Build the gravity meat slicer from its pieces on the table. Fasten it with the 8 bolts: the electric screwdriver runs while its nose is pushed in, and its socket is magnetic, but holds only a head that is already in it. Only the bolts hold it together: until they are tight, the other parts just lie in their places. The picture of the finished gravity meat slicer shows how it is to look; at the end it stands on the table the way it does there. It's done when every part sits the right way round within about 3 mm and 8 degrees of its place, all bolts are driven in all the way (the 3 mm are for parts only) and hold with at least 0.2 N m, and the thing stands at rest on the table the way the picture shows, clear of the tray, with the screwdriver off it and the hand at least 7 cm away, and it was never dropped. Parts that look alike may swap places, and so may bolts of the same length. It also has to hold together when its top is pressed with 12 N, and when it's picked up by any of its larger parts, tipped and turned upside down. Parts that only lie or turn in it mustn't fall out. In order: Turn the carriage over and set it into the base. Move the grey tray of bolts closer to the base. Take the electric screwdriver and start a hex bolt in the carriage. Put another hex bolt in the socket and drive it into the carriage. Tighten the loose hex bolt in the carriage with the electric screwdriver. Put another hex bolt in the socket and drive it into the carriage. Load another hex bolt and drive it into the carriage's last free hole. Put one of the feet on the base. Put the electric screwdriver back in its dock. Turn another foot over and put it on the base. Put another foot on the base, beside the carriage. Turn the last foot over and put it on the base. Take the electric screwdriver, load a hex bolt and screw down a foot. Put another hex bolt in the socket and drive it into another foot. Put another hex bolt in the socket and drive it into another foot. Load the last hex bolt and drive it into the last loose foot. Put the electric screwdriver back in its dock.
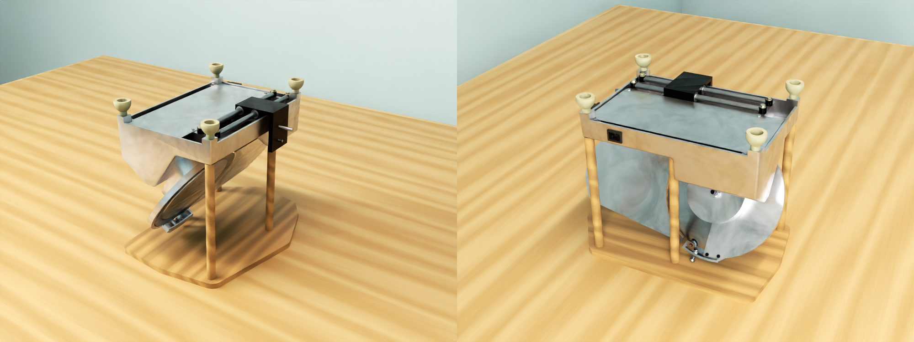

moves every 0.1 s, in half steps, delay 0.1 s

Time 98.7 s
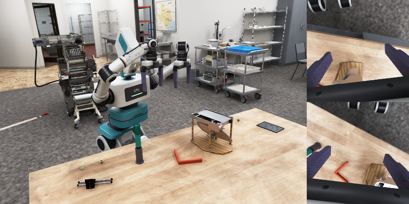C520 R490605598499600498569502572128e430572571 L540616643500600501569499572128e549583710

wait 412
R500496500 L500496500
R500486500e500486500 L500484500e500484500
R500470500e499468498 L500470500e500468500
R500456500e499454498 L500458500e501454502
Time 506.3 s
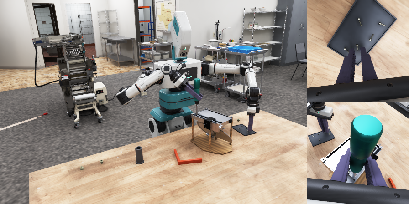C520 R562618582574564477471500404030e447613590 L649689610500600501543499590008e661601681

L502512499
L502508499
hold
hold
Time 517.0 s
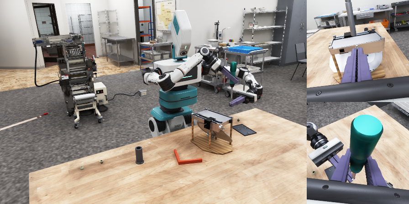C520 R619600602573564478471500404030e511593585 L612640603416515447446500584001e667616713

hold
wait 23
R498500501
R498506501
R498512501
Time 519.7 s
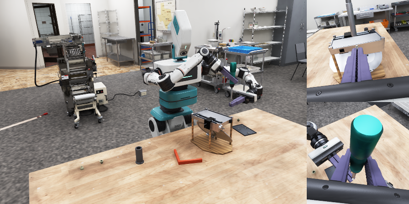C520 R619601602573564478471500404030e510593585 L612640603417515447446500584001e667616713

R497516502
R497518502
R498514501
R500512500
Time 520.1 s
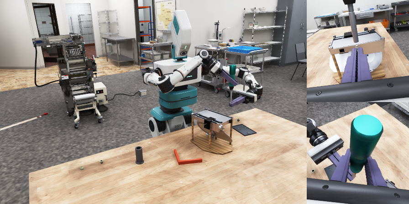C520 R618605603573564478471500404030e510596585 L612640603417516447446500584001e667616713

R497512499 L500498500
R497512499
R499512498
R500512500
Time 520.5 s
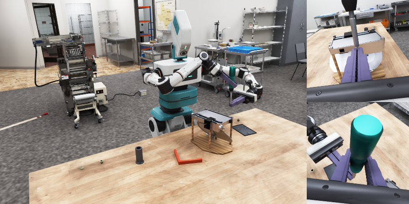C520 R618607602574564478471500404030e509597584 L612640603417516447446500584001e667616713

R500512500
hold
R499506498
hold
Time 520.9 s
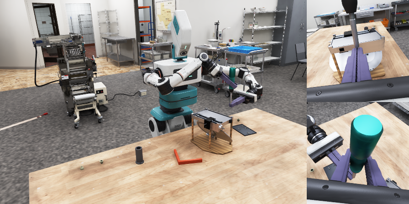C520 R618608602574564478471500404030e509598584 L612640603417516447446499584001e667616713

R500506500
hold
R500502500
R500500500
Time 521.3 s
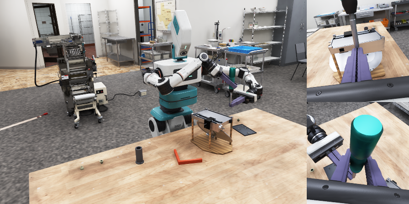C520 R618608602574564478471500404030e508598584 L612640603417516447446500584001e667615713

R501498502500500500500
R501498502
hold
hold
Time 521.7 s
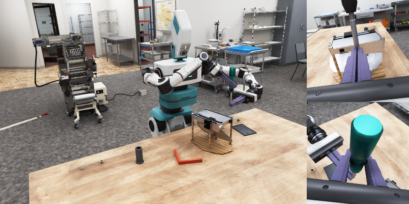C520 R618608602574564478471500404030e509598584 L612640603417516447447500584001e667615713

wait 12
L500498500498500501514
L500498500498500501507
hold
hold
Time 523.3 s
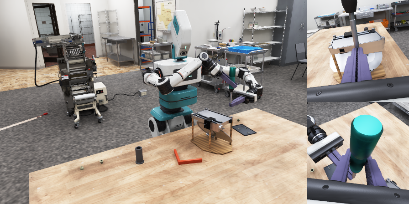C520 R618608602574564478471500404030e509598584 L612640603417516447447500584001e667616713

hold
hold
R498490501
R498478501
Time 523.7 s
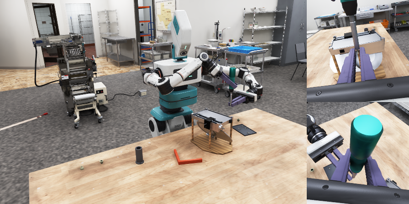C520 R618608602573564478471500404030e509598584 L612639603416515447447500585010e667616713

R497468502
R498466501
R500474500
hold
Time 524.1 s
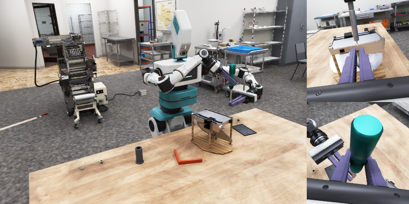C520 R618602602574564478471501404030e509595585 L612639603416515447447500584007e667616713

R498496501
hold
hold
hold
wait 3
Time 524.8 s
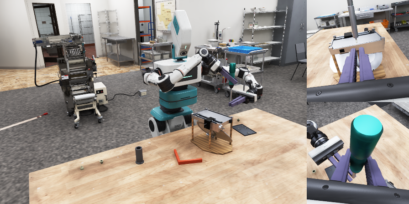C520 R618602602574564478471500404030e510594585 L612640603416515447447500585007e667616713

hold
hold
hold
hold
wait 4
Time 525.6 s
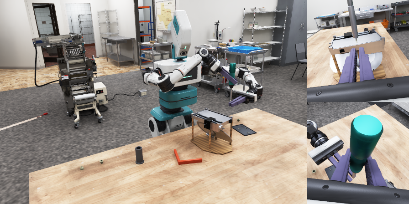C520 R618602602574564478471500404030e510594585 L612640603416515447447500584007e667616713

hold
hold
hold
hold
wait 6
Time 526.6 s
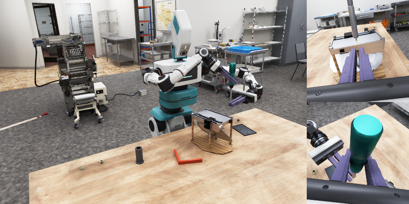C520 R618602602574564478471500404030e510594585 L612640603416515447447500584007e667616713

hold
hold
hold
hold
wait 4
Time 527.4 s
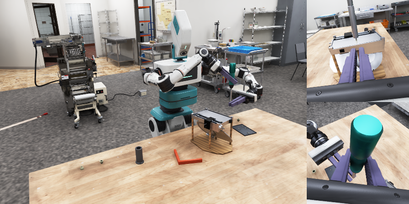C520 R618602602574564478471500404030e510594585 L612640603416515447447500584007e667616713

hold
hold
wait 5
R499498498 L501502502502500499500
R494498490 L505506509504500495500
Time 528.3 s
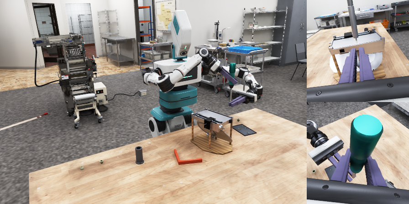C520 R618602602574564478471500404030e510594585 L612640603416515447447500584007e667616713

R488500479 L510514520506500491504
R476502461 L523524538511500484500
R467502445 L535536554515500475508
R457498430 L544546565520500467500
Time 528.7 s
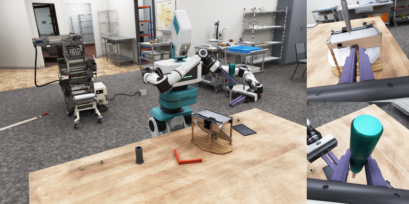C520 R616602599574564478471500404030e506596583 L613642606417521448446499584007e667613717

R453494423 L549550573525502464503
R450488418 L552554578527502463500
R447486417 L552556578524500462504
R447490417 L554556577524500462500
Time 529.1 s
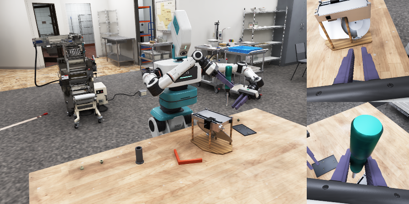C520 R605601581574564478471501404030e493599581 L625654623428553455446499584018e667607728

R450496418 L557554578526502461503
R453510419 L557552578526502461500
R456526424 L554550577524500462503
R462534437 L548552571521500466500
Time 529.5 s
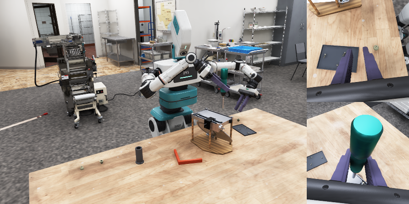C520 R594601562574564478471501404030e483602580 L637666640447578467446499584025e664604737

R469534453 L541552559520500471500
R481528469 L527548540515500482500
R490520483 L514542522509502488500
R496510493 L505532511
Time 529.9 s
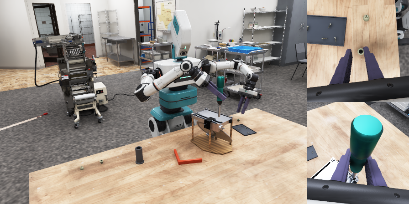C520 R588609551574564478471500404030e476607580 L646676653465591478446499584028e663603742

R499504498 L498518501501500497504
L497508499
hold
L500500500500500500497
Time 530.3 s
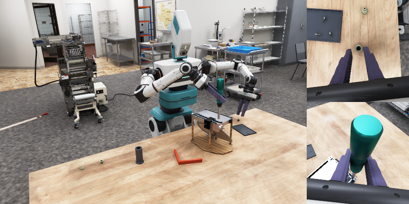C520 R587611550573564478471500404030e476608581 L647681654468593480446499584032e663604742

hold
hold
hold
hold
hold
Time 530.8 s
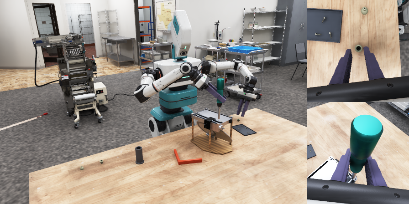C520 R587611550573564478471500404030e476608581 L647681654468593480446499584029e663604742

hold
hold
hold
hold
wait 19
